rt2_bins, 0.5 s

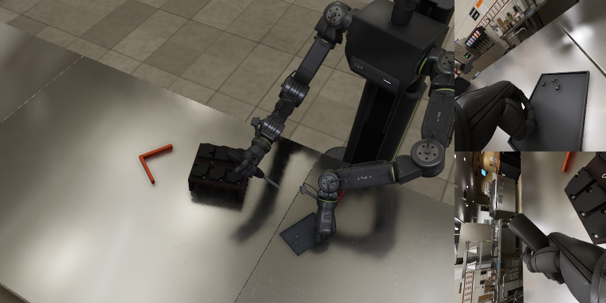R 732 -47 226, 73 64 25, 62 -45 -64, 0, tips 30 55 86, 17 30 59, 5 28 59, -8 25 56, -18 25 53. L 628 186 0, 11 -2 -99, -74 -67 -6, 0, tips 15 -33 90, 16 -44 91, 5 -36 58, -9 -34 52, -18 -33 47. Base. Camera 1361 515 1326, -45 -46 -76, -71 71 0

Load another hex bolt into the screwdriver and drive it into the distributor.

0 128 128 128 128 128 128 255 128 128 128 127 127 127 128 128 128 128 128 128 128 128 128 128 128 134 128 128 128 255 127 129 129 127 126 129 128 128 126 128 127 126 128 127 127 128 128 128
